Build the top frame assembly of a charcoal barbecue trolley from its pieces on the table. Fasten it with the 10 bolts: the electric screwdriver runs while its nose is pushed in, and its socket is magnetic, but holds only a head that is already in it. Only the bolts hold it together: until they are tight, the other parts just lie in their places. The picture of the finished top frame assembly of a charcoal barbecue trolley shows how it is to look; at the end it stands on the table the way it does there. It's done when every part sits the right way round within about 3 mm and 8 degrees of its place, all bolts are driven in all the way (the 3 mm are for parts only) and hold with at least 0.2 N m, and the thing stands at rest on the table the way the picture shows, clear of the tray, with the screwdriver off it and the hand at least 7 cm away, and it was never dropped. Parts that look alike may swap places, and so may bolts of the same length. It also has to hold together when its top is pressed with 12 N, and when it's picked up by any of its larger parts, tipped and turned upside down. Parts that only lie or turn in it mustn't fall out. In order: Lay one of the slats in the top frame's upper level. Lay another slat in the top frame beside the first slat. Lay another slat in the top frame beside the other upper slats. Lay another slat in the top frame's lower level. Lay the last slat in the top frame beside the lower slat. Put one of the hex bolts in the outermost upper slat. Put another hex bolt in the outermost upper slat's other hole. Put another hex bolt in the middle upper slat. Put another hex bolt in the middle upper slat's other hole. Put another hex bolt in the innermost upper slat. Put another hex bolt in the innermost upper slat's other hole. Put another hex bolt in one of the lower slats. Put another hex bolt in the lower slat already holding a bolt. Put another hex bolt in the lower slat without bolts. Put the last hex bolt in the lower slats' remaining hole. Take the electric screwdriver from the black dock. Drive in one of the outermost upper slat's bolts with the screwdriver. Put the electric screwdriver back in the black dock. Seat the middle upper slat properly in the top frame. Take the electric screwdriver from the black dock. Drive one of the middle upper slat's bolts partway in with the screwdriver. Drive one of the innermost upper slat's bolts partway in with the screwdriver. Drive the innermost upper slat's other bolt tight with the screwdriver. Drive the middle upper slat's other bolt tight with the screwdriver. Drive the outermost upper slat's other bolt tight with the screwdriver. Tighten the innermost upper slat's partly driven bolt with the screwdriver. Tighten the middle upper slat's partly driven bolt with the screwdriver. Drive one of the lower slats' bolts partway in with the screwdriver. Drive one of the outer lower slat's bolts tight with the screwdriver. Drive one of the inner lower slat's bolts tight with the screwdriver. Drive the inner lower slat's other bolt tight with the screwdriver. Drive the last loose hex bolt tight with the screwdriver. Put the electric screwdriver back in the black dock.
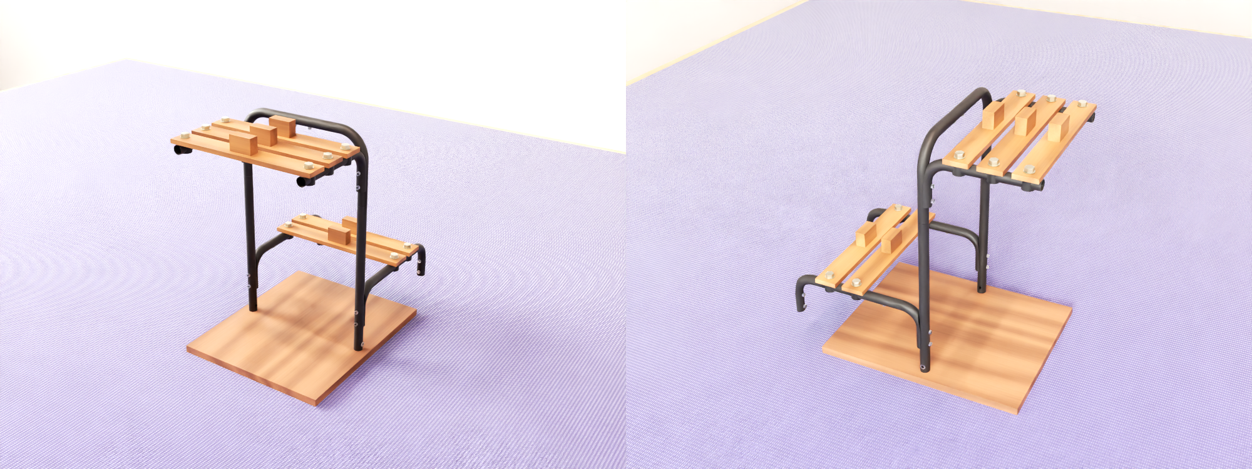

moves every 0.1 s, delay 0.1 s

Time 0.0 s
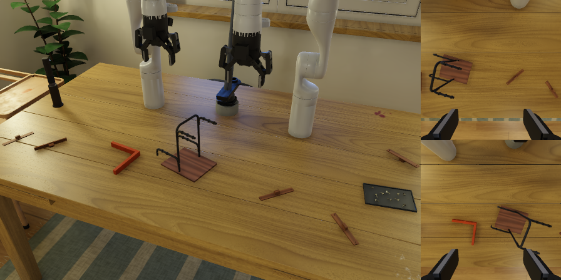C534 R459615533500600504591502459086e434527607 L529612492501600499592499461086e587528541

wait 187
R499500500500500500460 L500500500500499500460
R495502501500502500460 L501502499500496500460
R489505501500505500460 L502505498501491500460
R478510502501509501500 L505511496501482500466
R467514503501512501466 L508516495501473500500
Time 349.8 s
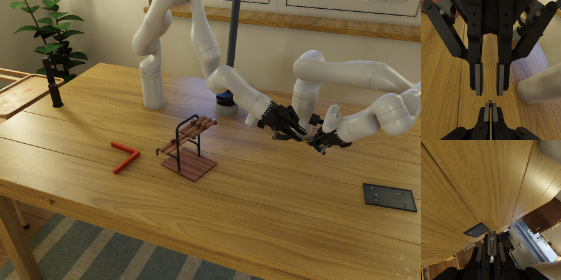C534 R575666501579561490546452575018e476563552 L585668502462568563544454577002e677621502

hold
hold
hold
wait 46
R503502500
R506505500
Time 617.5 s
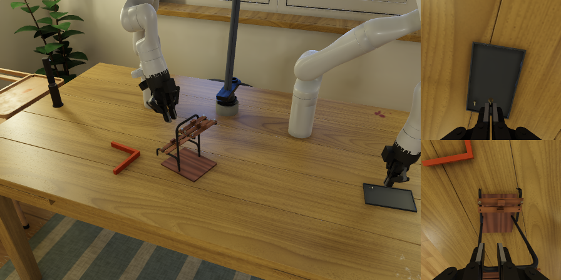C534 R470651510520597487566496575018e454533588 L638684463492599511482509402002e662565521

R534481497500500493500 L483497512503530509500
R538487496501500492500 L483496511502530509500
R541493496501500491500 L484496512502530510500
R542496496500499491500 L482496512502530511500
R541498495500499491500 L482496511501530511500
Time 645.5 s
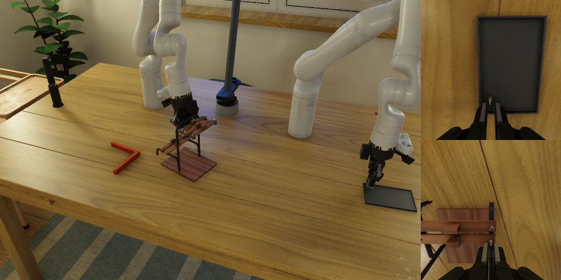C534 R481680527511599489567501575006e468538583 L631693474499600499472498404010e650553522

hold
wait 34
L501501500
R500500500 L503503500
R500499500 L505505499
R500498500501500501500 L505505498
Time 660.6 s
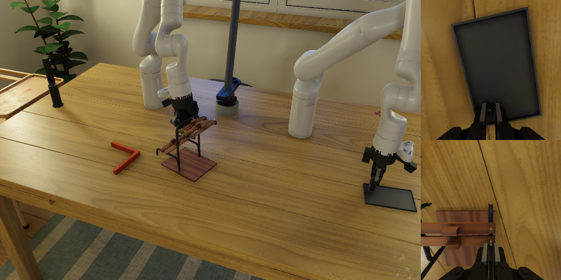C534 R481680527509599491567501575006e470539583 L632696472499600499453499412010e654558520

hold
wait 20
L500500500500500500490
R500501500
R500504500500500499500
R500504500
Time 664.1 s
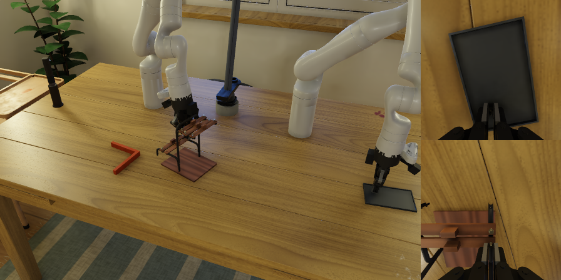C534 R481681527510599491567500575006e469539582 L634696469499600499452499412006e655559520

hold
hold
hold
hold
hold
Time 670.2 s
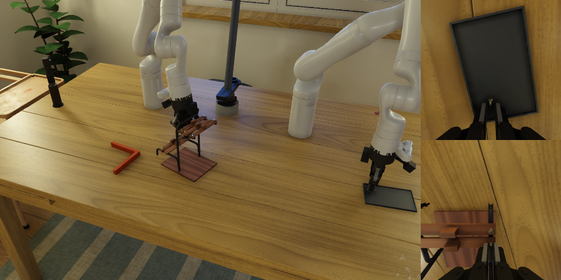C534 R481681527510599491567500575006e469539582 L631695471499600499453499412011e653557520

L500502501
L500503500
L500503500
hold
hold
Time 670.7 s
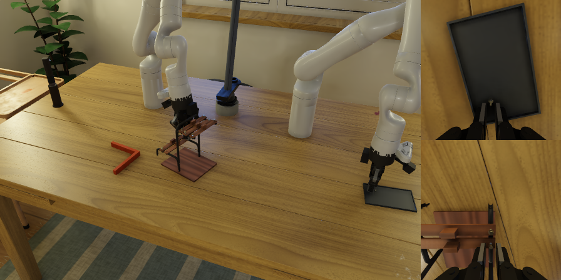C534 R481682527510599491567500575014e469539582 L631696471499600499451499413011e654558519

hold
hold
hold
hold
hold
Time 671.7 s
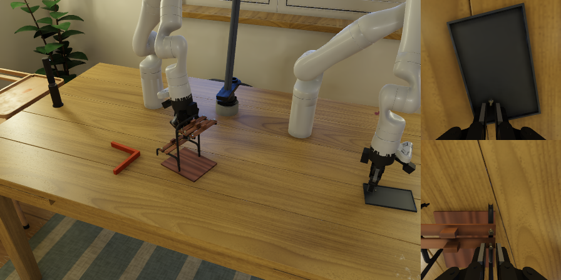C534 R481682527510599491567500575014e470539582 L631696471499600499451499413011e654558519

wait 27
L500501500500500500494
L500501500500500500494
L500501500500500500494
hold
hold
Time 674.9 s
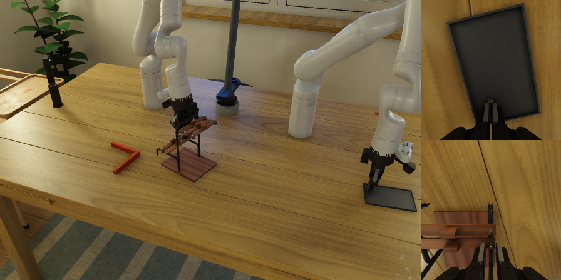C534 R481682527510599491567500575014e470539582 L631696471499600499451499413002e654558519

hold
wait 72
R500497501 L500498500
R499492501 L499492500
R500483503 L498483501500503500500
R503475506500500499500 L496475503502508501500
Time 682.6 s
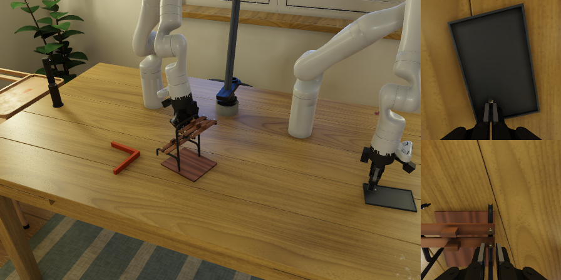C534 R481680527510599491567500575014e469538583 L631695471499600499451499413002e653557520

R508470510500500498500 L492475505504515503500e512501517
R514469515500500497500 L486483507505523505500e530521512
R520470518500500497504 L484491509506528507500e541538505
R523473517500500496500 L485494509506529507500e536539499
R525475514500500495500 L486495508505528507500
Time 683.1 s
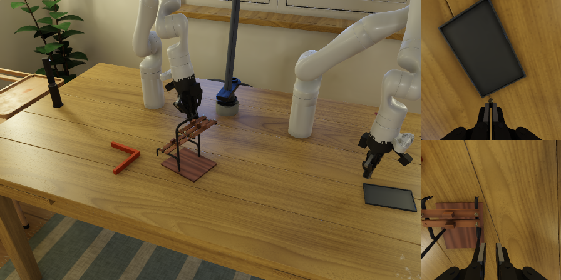C534 R485666533514599490567498575014e463531598 L625685474495600505429500429002e663562527

R528478512501499494500 L484496508504528508500
R533482506500500492500 L484496509504528509500
R537486501500500491500 L484495509504529510500
R540490496500500490500 L484495508504529511500
R541495492500500489500 L483495509504529512500
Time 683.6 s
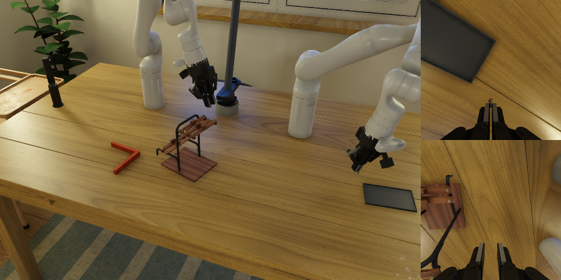C534 R503654538526596490566490574018e458529605 L615682480486597519403490480002e672575524

R542499488500500489500 L482496509503529512500
R542500488500500488500 L483495510502530513500
R543500487500500488500 L482495511501530515500
R543500486500500487500 L482494510501529516500e509533487
R545500486500499487500 L482494510501529517500
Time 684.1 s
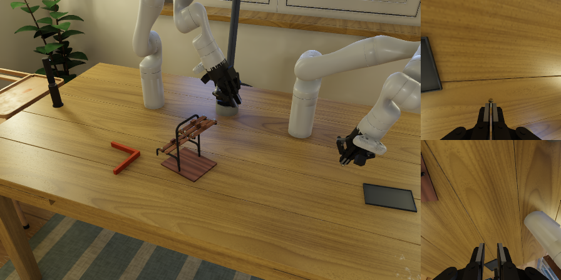C534 R526653533545589490563477574018e464532597 L605678486478592533411467533002e677589518

R544500486499500487500e514511477 L482494510500530517500
R545500485499500487500 L482495510499529518500
R545501484499500487500 L482495510499529520500
R544501481500500487500 L482494511499529521500
R542504478500500487500 L481493511498528522500
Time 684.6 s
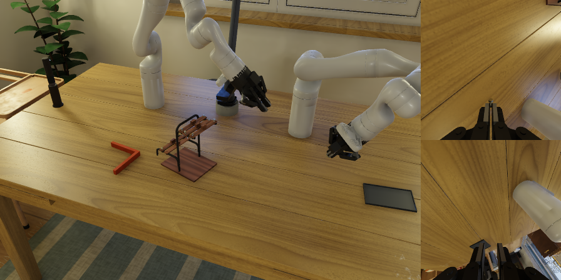C534 R550653526563577490555464575018e471538585 L596674493471584546456446571002e680607511

R534510469500501488500 L481493511497528523500
R527515463500501490500 L480493512497528524500
R519519459499500492500 L481494511497525524500
R516520462499500493500e513533464 L484495510497522522500e493540487
R515520471500501495500 L488496507497516516500
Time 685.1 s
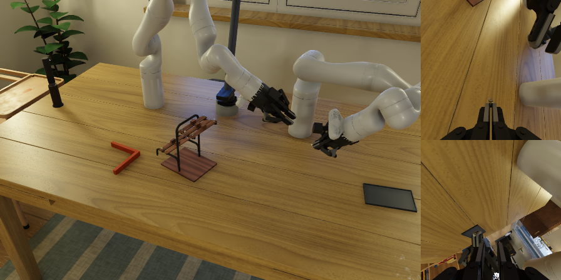C534 R567657512576565491548455575018e479552566 L588670499464574557516445582002e678627503

R515517482 L492497505498510510500
R514514491 L496498502500505505500
R511511496499500499500
R506506499
L500500500500499500500
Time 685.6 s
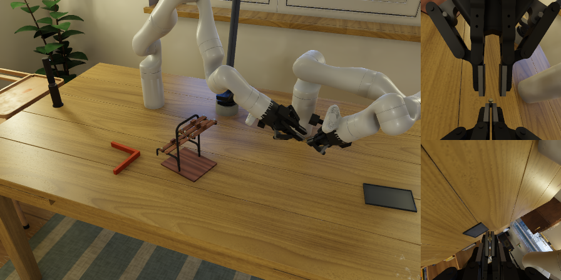C534 R576666502579560491545452575018e484563557 L585668502462568563545454577002e675635499

hold
hold
R500500499
hold
hold
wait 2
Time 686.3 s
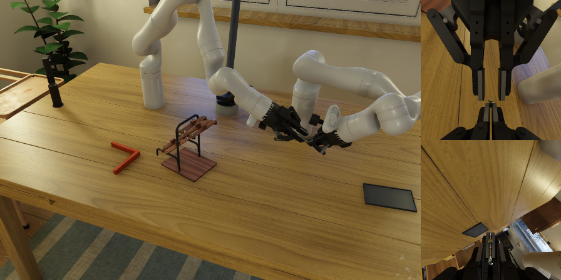C534 R576667501579560490545452575018e485563557 L585668502461568562544454577002e676635500

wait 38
R503502500
R506505499
R507505500
R505503499
hold
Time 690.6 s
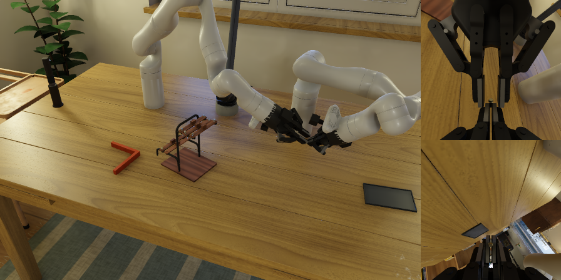C534 R578668501580560490545452575018e486565556 L585668502461568562544454577002e676635500

R501502501
hold
R500500500
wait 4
R500500500500500500482
hold
hold
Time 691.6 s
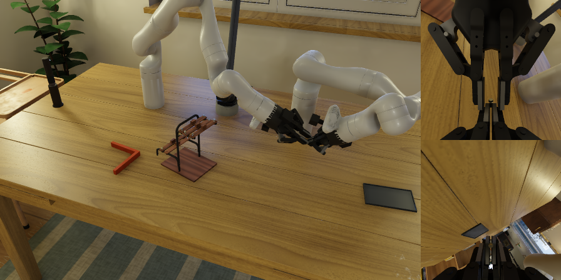C534 R579669501580560490545452575016e486565556 L585668502461568562544454577002e676635500

hold
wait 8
L500500500500500500504
hold
hold
hold
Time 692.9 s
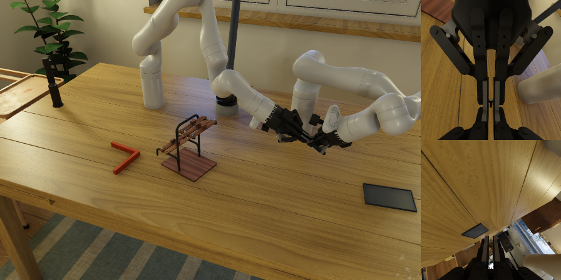C534 R579669501580560490545452575006e486565556 L585668502461568562544454577011e676635500

hold
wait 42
L501500500
R496497501 L505501498
R490493503 L510501495499501500500e504492505
R481489509500500502500 L512497492492504499500e505473506
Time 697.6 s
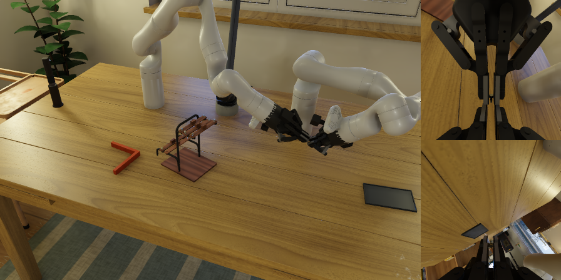C534 R578668501579560490545452575006e486565556 L586668502462568562544454577010e676635500

R474488518500500504500 L511491489484507497500
R468487528500501505500 L503485490476511495500
R465489536500500507500e485467533 L494481493472514494500
R466489541500500508500 L489477494471517492500
R466489542501500509500 L490477493472517490500
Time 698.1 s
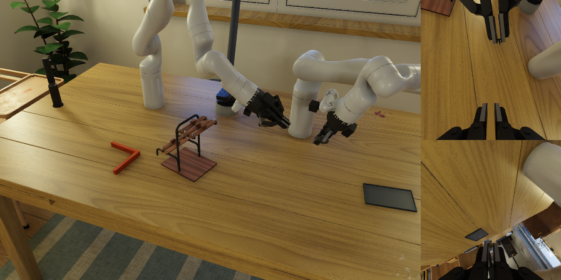C534 R562661515574566489549457575006e478551566 L588662498477590538557480580010e675617500

R463490539500500509500 L490478493474517490500
R460491535500500510500 L491481494477515490500
R457493532500500511500 L493486496484511492500
R453495527500500511500 L496491498491507495500
R449497521501500512500 L498495499495503497500
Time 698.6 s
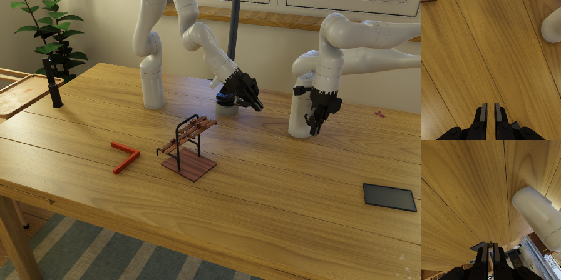C534 R543656532563576488556465575006e467536587 L584654496499600504574498567010e662589496

R447499515501499512500 L499498500498501499500
R445501508500500513500 L500500500
R444503502500500513500
R445505495500500513500
R445508489500500513500
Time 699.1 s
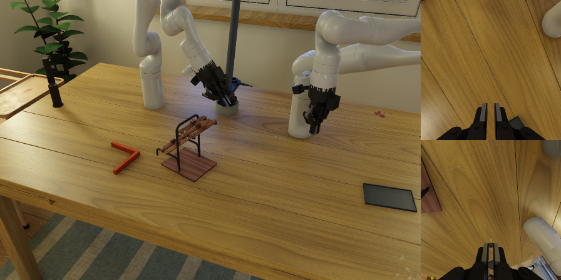C534 R511656539545589488562479575006e455529600 L583653496501600500576499565010e660586496

R447511482500500512500
R450512476500501511500e509505487
R453516471501501510500
R457518466500500509500
R459519464500500509500
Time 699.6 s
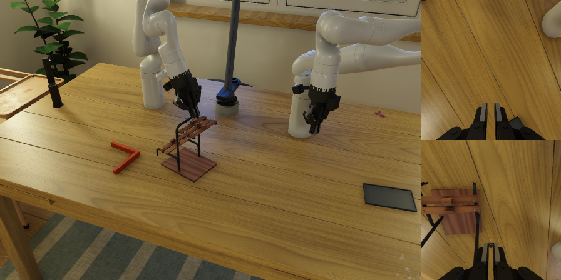C534 R485662528527596488566491575006e457531596 L583653496501600500576499565010e660586496

R461518464500500508500
R463518466500501508500
R466518468499501507500
R477519477499500505500
R487519485499500503500
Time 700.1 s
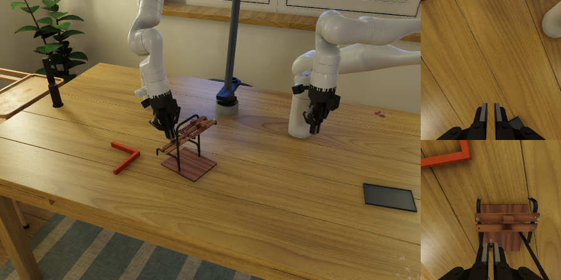C534 R467671511514598488567499575006e462538578 L583653496501600500576499565010e660586496

R496517492
R500513495
R501508498
hold
hold
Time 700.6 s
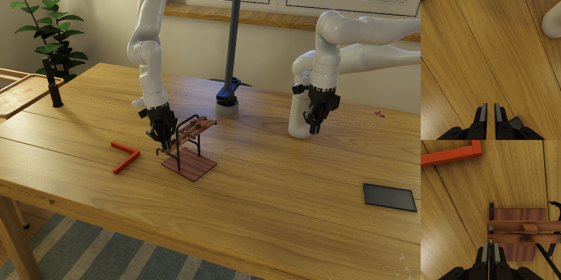C534 R464679506512599487567502575006e463543570 L583653496501600500576499565010e660586496

hold
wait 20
R501501500500500501500
R502502500499500502500
hold
hold
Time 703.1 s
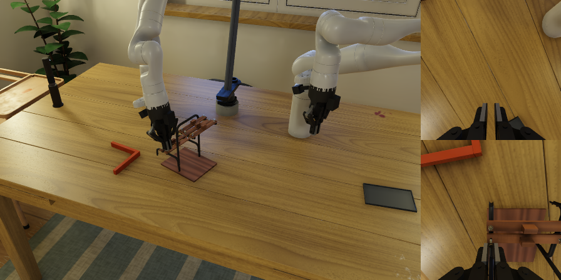C534 R464679506511599487567503574006e464543570 L583653496501600500576499565010e660586496

hold
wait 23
R500501500
R500503500
R500504500
hold
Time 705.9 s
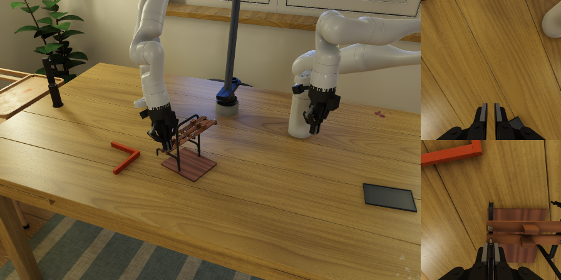C534 R464679506510599486567504575006e464543570 L583653496501600500576499565010e660586496

hold
hold
hold
hold
hold
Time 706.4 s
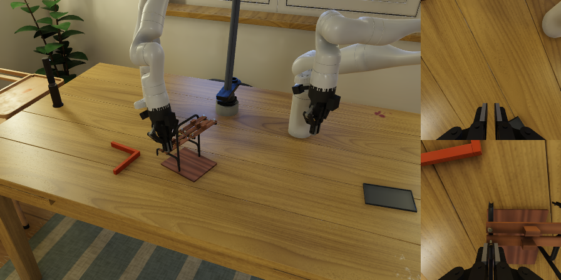C534 R464680506510599486567503575006e464543570 L583653496501600500576499565010e660586496

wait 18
R500501500
R500502501499500500500
hold
hold
hold
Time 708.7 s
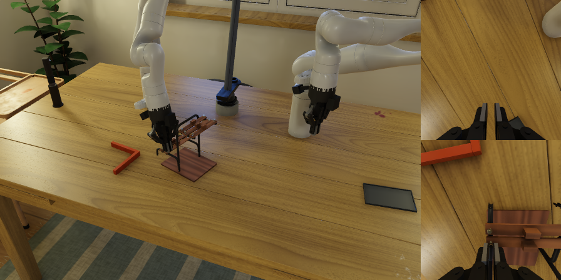C534 R464681507510598485567504575006e464543570 L583653496501600500576499565010e660586496

hold
hold
hold
hold
hold
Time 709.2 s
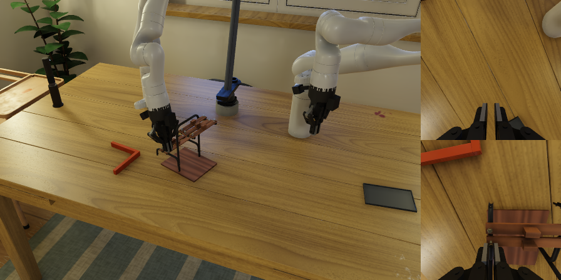C534 R464681507510598485567504574006e464543570 L583653496501600500576499565010e660586496

hold
hold
hold
hold
hold
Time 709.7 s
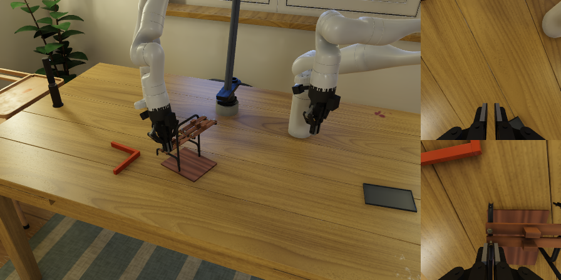C534 R464681507510598485567504574006e464543570 L583653496501600500576499565010e660586496

hold
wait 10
R499500500
hold
hold
hold
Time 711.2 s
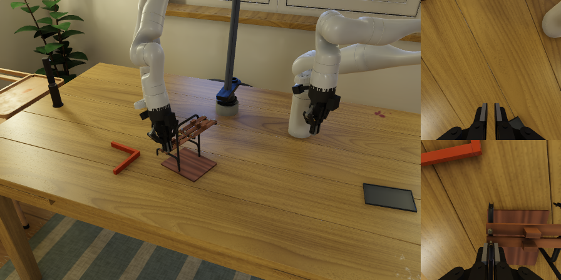C534 R464681507510598485567504575006e464543570 L583653496501600500576499565010e660586496

hold
hold
hold
hold
hold
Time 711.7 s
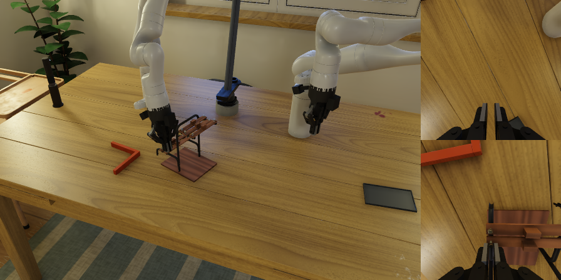C534 R464681507510598485567504574006e464543570 L583653496501600500576499565010e660586496

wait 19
R500501500
R500502500500500501500
hold
hold
hold
hold
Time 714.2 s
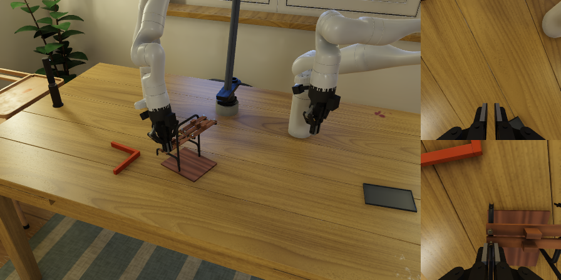C534 R464681507509598485567505574006e464543570 L583653496501600500576499565010e660586496

hold
hold
hold
hold
hold
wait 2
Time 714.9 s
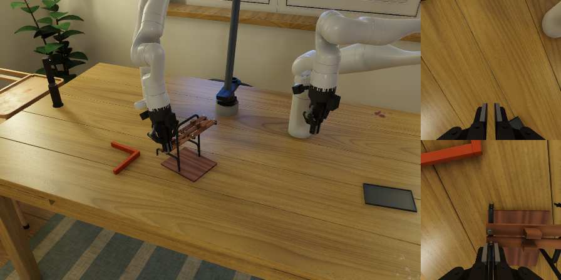C534 R464681507509598485567505575006e464543570 L583653496501600500576499565010e660586496

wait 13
R500501500500500500515
R500501500500500500508
hold
hold
hold
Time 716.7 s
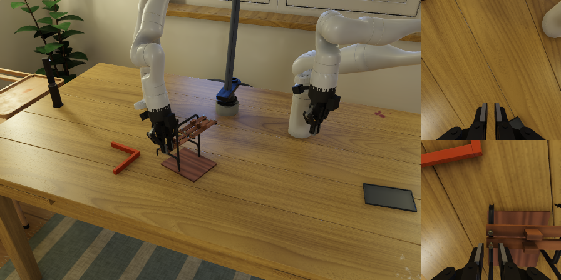C534 R464681507509599486567504574016e464544570 L583653496501600500576499565010e660586496

hold
hold
hold
hold
hold
